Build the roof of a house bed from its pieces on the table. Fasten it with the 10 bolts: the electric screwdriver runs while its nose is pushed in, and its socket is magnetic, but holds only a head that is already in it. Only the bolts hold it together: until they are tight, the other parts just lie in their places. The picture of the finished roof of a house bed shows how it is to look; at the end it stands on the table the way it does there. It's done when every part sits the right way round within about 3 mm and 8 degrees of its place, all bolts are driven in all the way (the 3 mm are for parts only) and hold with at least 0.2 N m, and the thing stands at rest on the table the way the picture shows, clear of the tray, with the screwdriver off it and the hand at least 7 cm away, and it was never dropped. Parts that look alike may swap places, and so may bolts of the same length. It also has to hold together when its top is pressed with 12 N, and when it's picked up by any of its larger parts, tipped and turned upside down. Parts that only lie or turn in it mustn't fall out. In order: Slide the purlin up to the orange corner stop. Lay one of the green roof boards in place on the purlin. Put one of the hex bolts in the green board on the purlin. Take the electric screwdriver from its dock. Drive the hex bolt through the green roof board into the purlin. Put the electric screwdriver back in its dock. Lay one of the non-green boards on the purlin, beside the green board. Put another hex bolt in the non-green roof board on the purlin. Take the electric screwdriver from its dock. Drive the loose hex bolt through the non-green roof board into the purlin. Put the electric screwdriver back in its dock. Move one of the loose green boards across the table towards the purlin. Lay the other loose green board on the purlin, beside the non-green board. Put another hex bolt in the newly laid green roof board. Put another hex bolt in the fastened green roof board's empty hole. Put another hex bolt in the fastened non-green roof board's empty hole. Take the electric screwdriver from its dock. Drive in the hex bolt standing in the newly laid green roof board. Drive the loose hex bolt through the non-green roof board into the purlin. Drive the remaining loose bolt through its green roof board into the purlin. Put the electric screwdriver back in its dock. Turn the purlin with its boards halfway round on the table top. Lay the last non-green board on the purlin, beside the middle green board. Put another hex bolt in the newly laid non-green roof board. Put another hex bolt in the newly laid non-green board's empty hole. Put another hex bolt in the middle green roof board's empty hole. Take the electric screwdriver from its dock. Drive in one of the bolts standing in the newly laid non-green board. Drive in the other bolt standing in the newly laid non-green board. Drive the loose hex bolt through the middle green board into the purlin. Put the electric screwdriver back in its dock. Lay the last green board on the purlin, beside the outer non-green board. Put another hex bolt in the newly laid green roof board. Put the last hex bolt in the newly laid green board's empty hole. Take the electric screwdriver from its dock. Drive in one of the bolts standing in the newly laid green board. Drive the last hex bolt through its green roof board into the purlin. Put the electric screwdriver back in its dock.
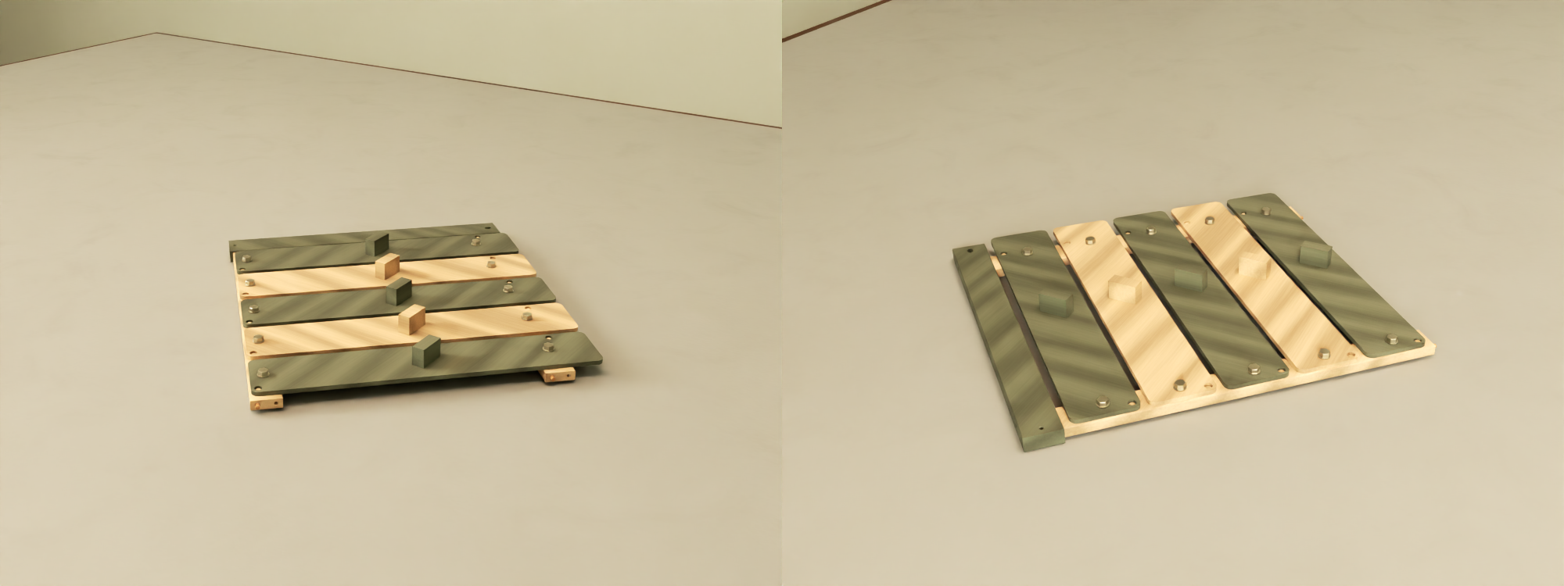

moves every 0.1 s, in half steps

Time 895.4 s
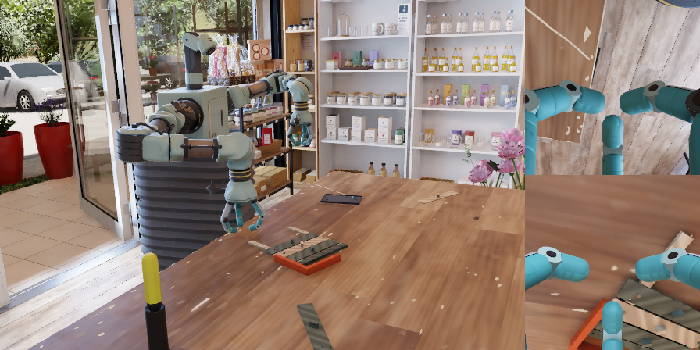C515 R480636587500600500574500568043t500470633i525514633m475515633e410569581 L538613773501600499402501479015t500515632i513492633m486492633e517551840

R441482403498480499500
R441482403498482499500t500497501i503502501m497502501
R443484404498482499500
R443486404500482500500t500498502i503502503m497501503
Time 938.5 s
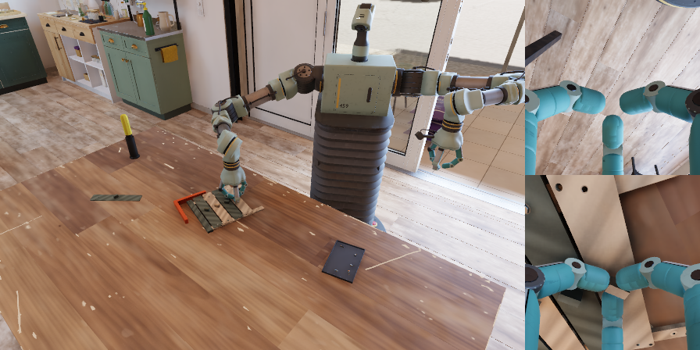C534 R470708518501600499597499476008t500488632i511506632m489506632e458648588 L652668506499600499472501596015t500515632i513492633m486492633e717606532

R501498503
R501500503
R499502502
hold
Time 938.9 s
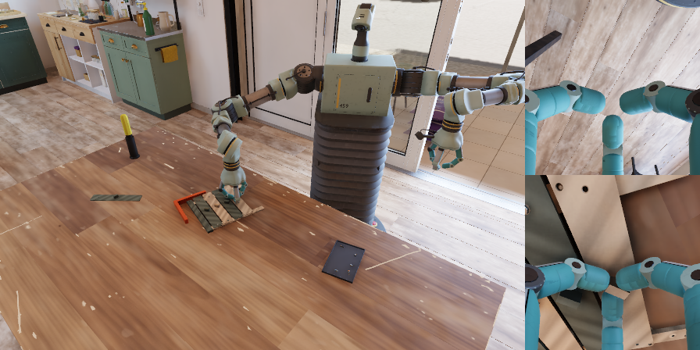C534 R470709518501600499597499477008t500488632i511506632m489506632e458648588 L652668506499600499472501596015t500515632i513492633m486492633e718606532

R502502501
hold
R502502501
Ri499499500m501499500
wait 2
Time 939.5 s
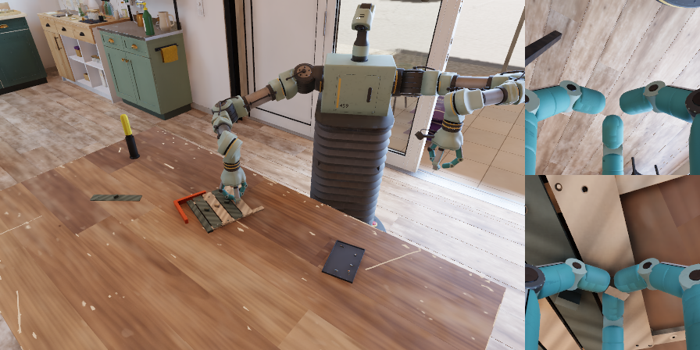C534 R470709518501600499597499477005t500489632i509505632m491505632e458649587 L652668506499600499472501596015t500515632i513492633m486492633e717606532

Rm501499500
hold
Ri499500500
hold
hold
Rt500501500
hold
hold
hold
Rm501500500
hold
hold
hold
hold
hold
Ri499500500
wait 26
Rt500497501i503502501m497502501
Rt500493501i506504501m493504501
Rt500492501i508505501m492505501
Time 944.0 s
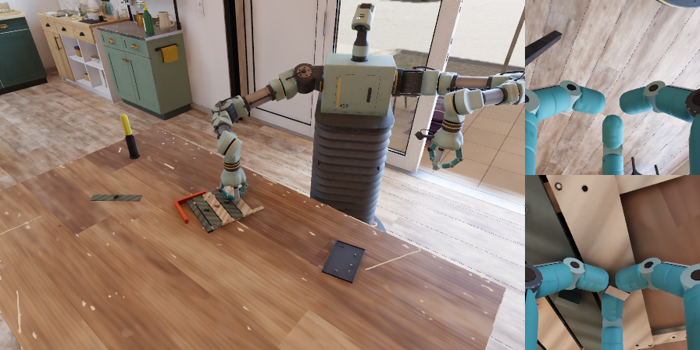C534 R470709518501600499597499477010t500486631i511506632m489506632e458649587 L652668506499600499472501596015t500515632i513492633m486492633e717606532

R499500502t500493501i507504501m493504501
hold
Rt500498501
Rm499501501
hold
Ri500500501
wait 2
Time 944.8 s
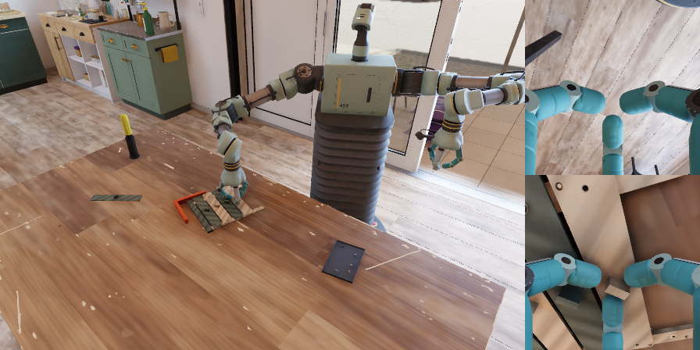C534 R470709518501600499597499477022t500481632i516509632m483510632e458649587 L652668506499600499472501596015t500515632i513492633m486492633e717606532

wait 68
R501498503
R501490503
R504476501
R507458498498498499500
R521450494498494499500
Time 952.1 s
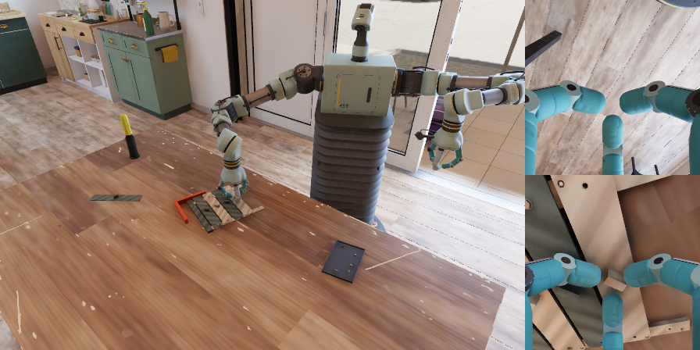C534 R470707518501600499597499477022t500481632i516510633m483510633e458647587 L652668505499600499472501596015t500515632i513492633m486492633e717606532

R542452488499488497500
R566464479499482497500t500501500m501499500
R585478471499476497500
R599490467499472497500
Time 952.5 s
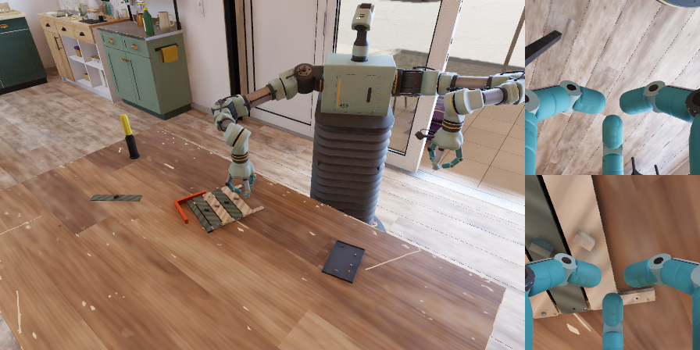C534 R481699514503600498599497488021t500481632i516510633m484509633e459646582 L652668506499600499472501596015t500515632i513492633m486492633e718606532

R604494465499470496500
R604496465497470495500i499499500
R604498465497470495500
R604500465497470495500
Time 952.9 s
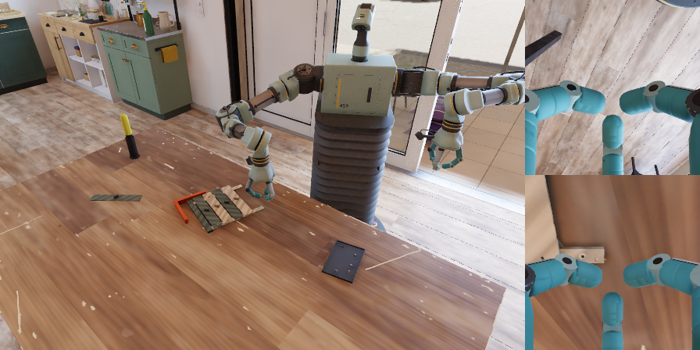C534 R501699507506600498600494507020t500482632i516509633m484509633e465648570 L652668505499600499472501596015t500515632i513492633m486492633e717606532

R604500465497470495500
R604498465497472497500t500501500i498499499m502499499
R604496465495472496500t500503498i495498497m505497497
R604494465495470496500t500505498i493496496m507496496
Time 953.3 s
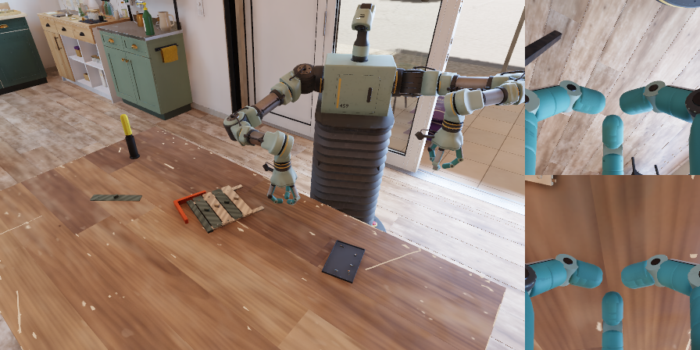C534 R520699500508600498596492526017t500483632i514508632m486508632e474650557 L652668505499600499472501596015t500515632i513492633m486492633e718606532

R605494463495470496500t500500501i501501501m499500501
R605496463495470496500t500499501i503501502m498501502
R605496463496470494500
R605496463496470494500
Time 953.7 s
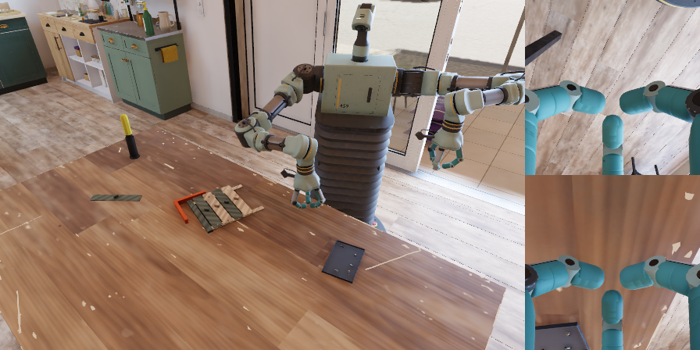C534 R540699492511599497589491545016t500484632i514508632m487507632e487651545 L652668505499600499472501596015t500515632i513492633m486492633e718606532

R602496464495470496500e579506444
R602498464493470496500t500501500i499500500
R602500466493472496500
R597500469493472496500
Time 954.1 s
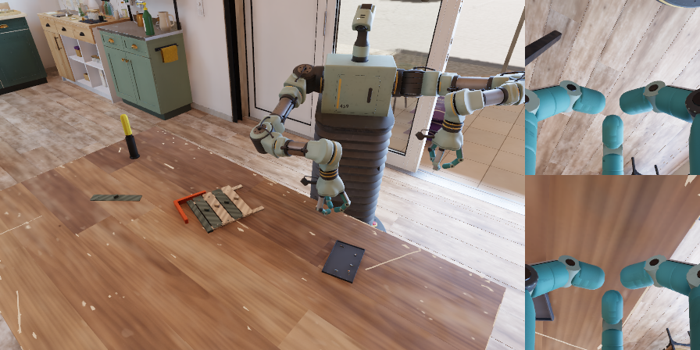C534 R560699485515599497578490562015t500484632i514508632m486508632e501651535 L652668505499600499472501596015t500515632i513492633m486492633e718607532

R587498474495476496500
R568498478494480498500
R547498486496486499500
R527498494
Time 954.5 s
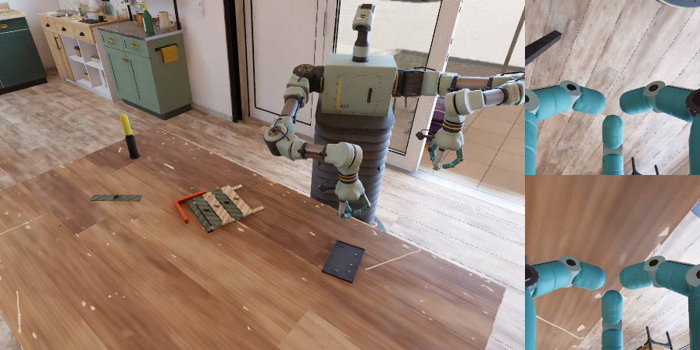C534 R574699480516599496569491572015t500484632i513508632m486508632e513650529 L653668505499600499472501596015t500515632i513492633m486492633e718607532

R513496500
hold
hold
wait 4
B501501499
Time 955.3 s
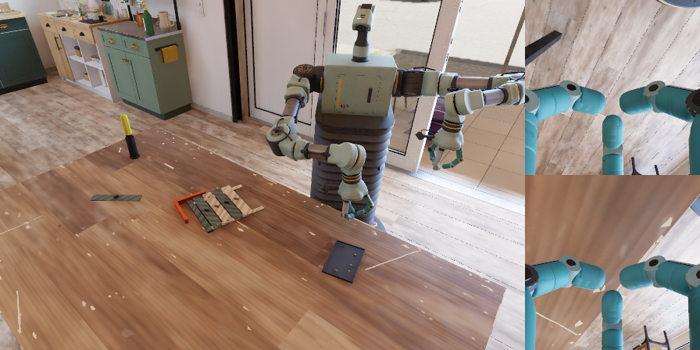C534 R576699480517599496568491573015t500484632i513508632m486508632e515650529 L652668505499600499472501596015t500515632i513492633m486492633e718607532

B507507494
B517515487
B527524479
B535532473
